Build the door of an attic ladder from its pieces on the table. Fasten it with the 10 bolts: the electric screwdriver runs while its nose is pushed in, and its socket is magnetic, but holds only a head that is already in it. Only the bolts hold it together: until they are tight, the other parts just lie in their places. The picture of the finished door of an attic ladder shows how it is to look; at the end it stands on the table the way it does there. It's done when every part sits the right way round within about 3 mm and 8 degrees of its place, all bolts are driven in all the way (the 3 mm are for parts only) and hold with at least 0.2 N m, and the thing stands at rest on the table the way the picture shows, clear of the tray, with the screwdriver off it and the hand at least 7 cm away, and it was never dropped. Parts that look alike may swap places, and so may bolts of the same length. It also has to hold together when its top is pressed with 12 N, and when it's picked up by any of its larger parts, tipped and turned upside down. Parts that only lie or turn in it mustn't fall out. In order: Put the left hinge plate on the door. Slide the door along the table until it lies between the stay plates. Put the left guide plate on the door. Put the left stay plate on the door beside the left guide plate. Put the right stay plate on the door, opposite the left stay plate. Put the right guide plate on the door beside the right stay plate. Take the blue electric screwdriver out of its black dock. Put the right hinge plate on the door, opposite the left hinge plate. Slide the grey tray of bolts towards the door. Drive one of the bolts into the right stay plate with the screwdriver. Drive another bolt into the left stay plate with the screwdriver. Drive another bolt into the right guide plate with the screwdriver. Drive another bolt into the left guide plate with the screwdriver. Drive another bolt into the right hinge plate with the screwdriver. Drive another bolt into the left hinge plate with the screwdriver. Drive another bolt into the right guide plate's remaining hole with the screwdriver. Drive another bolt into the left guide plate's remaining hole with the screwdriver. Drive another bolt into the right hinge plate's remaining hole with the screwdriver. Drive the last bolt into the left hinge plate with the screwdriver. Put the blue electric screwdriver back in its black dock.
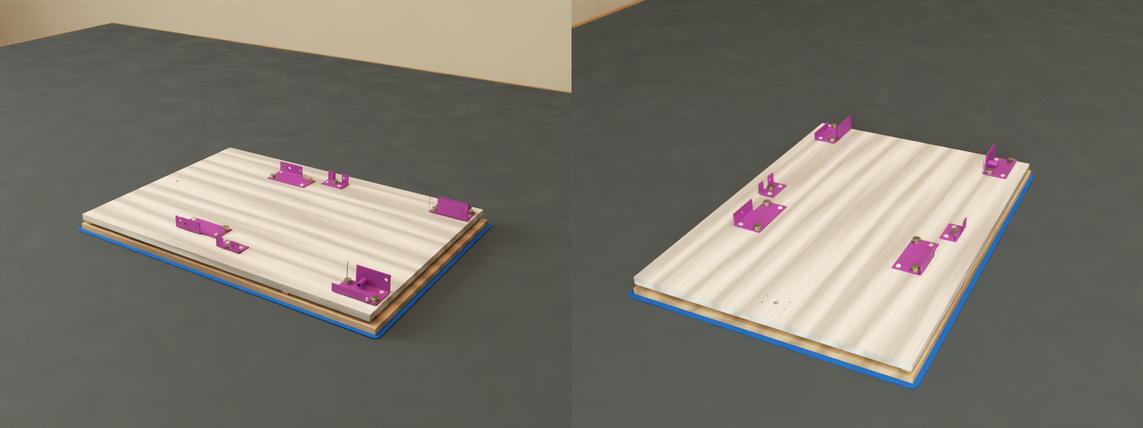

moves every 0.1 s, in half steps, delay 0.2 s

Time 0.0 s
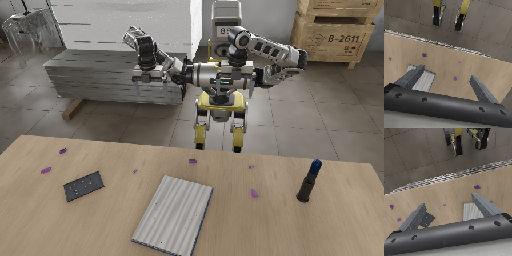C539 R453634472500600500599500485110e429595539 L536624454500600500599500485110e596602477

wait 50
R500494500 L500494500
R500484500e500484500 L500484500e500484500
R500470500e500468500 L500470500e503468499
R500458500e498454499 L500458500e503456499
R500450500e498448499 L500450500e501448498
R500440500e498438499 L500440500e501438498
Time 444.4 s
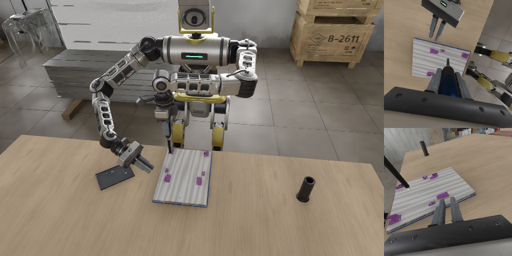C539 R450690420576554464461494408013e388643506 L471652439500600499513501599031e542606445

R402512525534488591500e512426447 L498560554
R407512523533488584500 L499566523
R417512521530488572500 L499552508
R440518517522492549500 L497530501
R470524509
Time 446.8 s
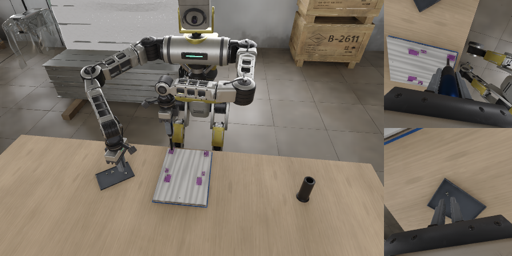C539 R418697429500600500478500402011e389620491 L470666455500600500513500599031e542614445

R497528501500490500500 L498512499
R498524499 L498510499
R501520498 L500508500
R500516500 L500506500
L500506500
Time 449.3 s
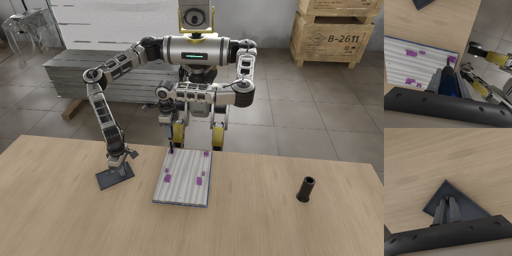C539 R418704428500600500485500401009e390623490 L470671454500600500513500599031e541617446

L500510500
L500514500
L500514500
L500514500
L500514500
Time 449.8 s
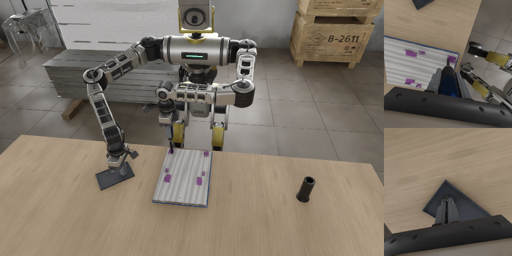C539 R418704428500600500485500401003e391623489 L470672454500600500513500599031e541617446

L500516500
R500500500
R501486498 L498518499
R503466497498500499500
R518446493495502491500
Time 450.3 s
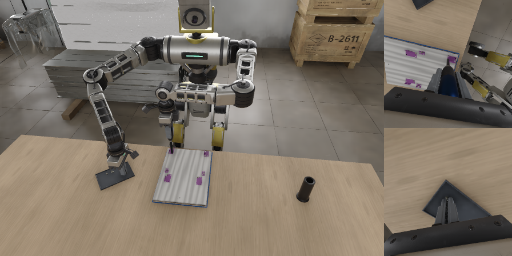C539 R418704429500600501485501401003e391623489 L470672454501600500513500599031e541617446

R538436488492504479500 L500518500
R569450478480510450500
R596472470469516421500
R609486469465518404500
R613482466468518399500
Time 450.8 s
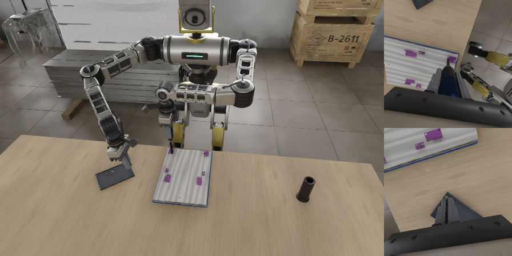C539 R430691425525596489479494402002e387620493 L470672454501600500513500599031e541617446

R608480467470516398500
R602478466470514398500
R591484466475510413500
R585492465483508434500
R570500469491504461500
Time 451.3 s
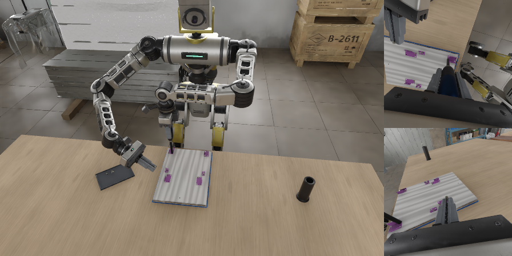C539 R458686417585536461460496409002e389643504 L470672454501600500513500599031e541617446

R551508479
R525508487
hold
hold
hold
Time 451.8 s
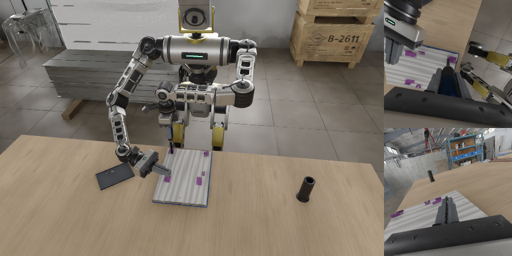C539 R472686411590512458457500410002e404658501 L470673454501600500513500599031e541617446

hold
hold
hold
hold
hold
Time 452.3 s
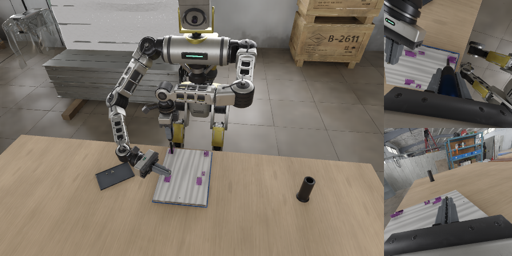C539 R472686411590513458457500410002e404658501 L470673454501600500513500599031e541617446

hold
hold
hold
hold
hold
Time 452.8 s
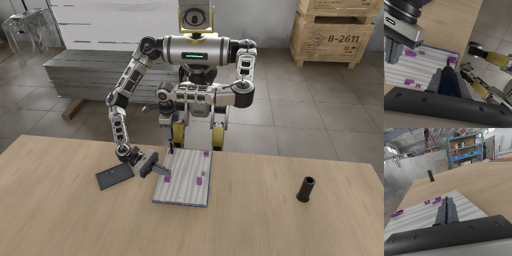C539 R472686411590513457457500410002e404658501 L470673454501600500512500599031e541618446

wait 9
L498508499
L498492499
L500472500
R500500500 L500456500
L500434500
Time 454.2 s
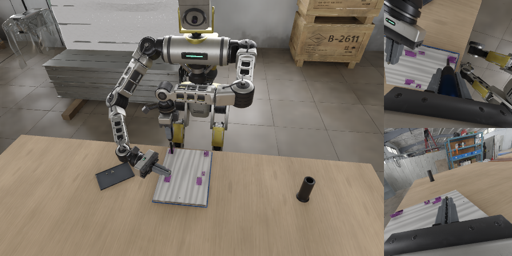C539 R472686411590513457457500410002e404658501 L470672454501600500513500599031e541617446

L498420499
L498416488
L499434456
L500458424
L501480407
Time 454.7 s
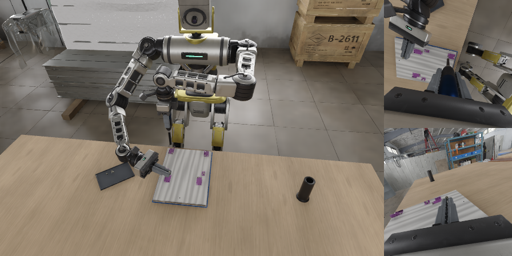C539 R472686411590513457457500410002e404658501 L470655453500600500513500599031e541608445

L502492400
L503500399
L503502399
L504500406
L505500419
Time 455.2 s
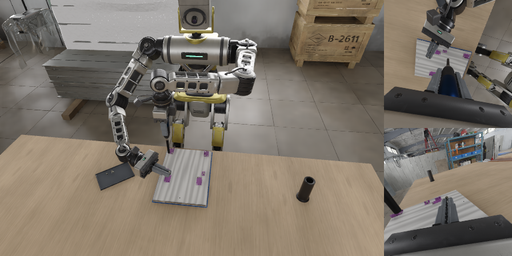C539 R472686411590513457457500410002e404658501 L470649430500600501513499599031e539604446

L504506445
L503510469
L501508487
hold
hold
